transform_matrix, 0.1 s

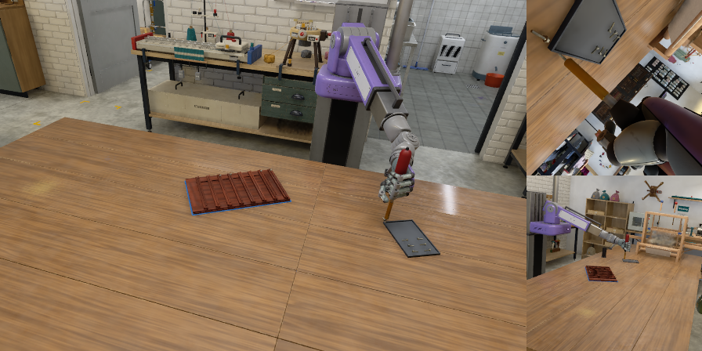R 750 156 135, 70 -70 -10, 68 71 -20, 0, tips 36 64 103, 19 32 74, 5 29 74, -8 26 68, -20 28 66. Base. Camera 1623 38 663, -83 -20 -52, -27 96 5
matrix: -0.211 0.677 0.705 0.750 -0.074 0.708 -0.702 0.156 -0.975 -0.200 -0.100 0.135; gripper: 0.000; thumb: 0.036 0.064 0.103; index: 0.019 0.032 0.074; middle: 0.005 0.029 0.074; ring: -0.008 0.026 0.068; little: -0.020 0.028 0.066
base: 0.000 0.000 0.000

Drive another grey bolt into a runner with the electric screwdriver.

matrix: -0.215 0.676 0.704 0.750 -0.070 0.709 -0.702 0.155 -0.974 -0.200 -0.105 0.139; thumb: 0.033 0.066 0.101; index: 0.020 0.031 0.070; ring: -0.008 0.026 0.066; little: -0.018 0.029 0.052
